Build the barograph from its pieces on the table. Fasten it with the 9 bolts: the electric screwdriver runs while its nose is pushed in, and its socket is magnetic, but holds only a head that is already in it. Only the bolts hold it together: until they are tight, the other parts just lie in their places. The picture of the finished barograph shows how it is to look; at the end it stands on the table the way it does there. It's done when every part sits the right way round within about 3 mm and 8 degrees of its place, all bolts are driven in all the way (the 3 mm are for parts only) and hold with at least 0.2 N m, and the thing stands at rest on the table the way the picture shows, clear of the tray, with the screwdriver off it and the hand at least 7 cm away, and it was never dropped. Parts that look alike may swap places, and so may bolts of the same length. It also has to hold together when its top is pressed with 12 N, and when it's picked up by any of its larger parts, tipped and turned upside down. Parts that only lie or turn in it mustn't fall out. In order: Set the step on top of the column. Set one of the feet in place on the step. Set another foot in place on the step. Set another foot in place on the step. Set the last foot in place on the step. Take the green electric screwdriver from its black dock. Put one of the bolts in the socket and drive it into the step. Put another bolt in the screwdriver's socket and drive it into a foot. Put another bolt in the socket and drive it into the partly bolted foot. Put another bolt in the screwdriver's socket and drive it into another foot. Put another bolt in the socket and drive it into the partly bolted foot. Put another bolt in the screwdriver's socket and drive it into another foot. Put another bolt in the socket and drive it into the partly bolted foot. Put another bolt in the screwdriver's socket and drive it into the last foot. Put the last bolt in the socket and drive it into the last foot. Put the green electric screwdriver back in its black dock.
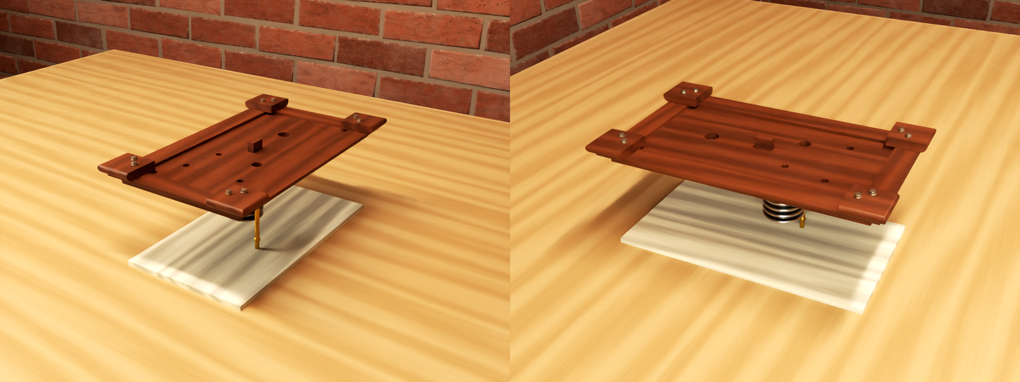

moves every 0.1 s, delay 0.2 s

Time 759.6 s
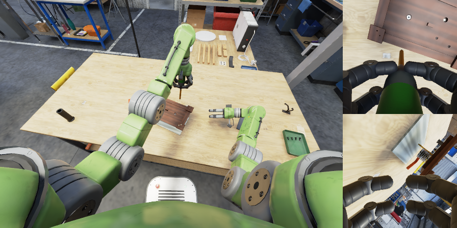C557 R562664358415546524448424462015t518484630i518515630m482516631r482484631e573622280 L506617377504600499401504514007t519512630i518489630m482492629r482510629e474578309

R531505493468522492500i500503500 L448497519501492500500i499523480m499518488r499476477
R531505493469524492500t500498500m500502500r500497500 L449498518501492500500t500489492i499523480m499518488r499476477
R531505493471526492500t500497500i500503500m500503500r500497500 L454497516500493500500i499523480m499518488r499476477e479499514
R531505493473528491500 L461498513500494501500i499523480m499518488r499476477
R532505492475529490500t500497500i500503500m500503500r500497500 L472500509501496501500i499523480m499517488r499476477
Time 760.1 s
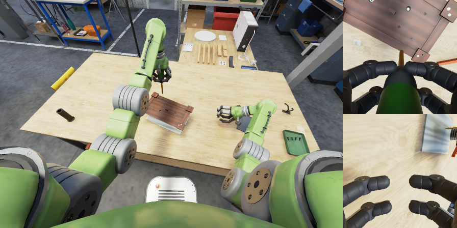C557 R582669355435573520438433542024t518480630i518520630m482520631r482480631e576616280 L477617389504600500400504497007t519512629i518489630m482493629r482510629e462576316

R533505491476530491500 L483504505501497500500i499523479m499517488r499476477
R534506489478532491500m500502500 L492509501t499490493i499523479m499517488r499476477
R535507488480533490500e503499501 L498510499i499523479m499517488r499476477
R536507487481533490500 L499507498i499523479m499517488r499476477
R536506487483534489500 Li499523480m499517488r499476477
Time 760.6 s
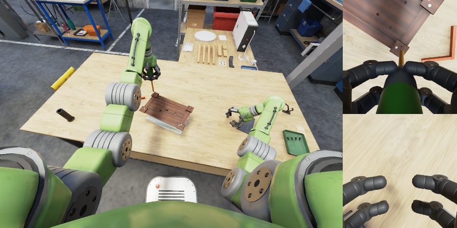C557 R600673350457589516467469589029t518477630i518523631m482523631r482477631e578613280 L468620393504600500400504492007t519512629i518489630m482492629r482510629e458579318

R535506487485535489500 Li499523480m499517488r499476477
R533507486487534489500 Li499523480m499518488r499476477
R529506488490530489500 Li499523480m499518488r499476477
R524506490493525490500 Li499523480m499517488r499476477
R516507493496517493500 Li499523480m499517488r499476477
